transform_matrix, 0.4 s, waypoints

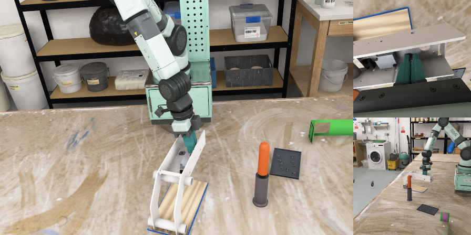R 385 53 911, 6 18 -98, -95 30 0, 6. Camera 1247 88 1579, -84 -8 -54, -4 100 -8
matrix: -0.296 -0.954 0.056 0.385 -0.936 0.301 0.182 0.053 -0.190 0.002 -0.982 0.911; gripper: 0.006

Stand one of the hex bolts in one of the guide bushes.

matrix: -0.304 -0.951 0.057 0.385 -0.934 0.309 0.181 0.052 -0.190 0.002 -0.982 0.906; gripper: 0.000
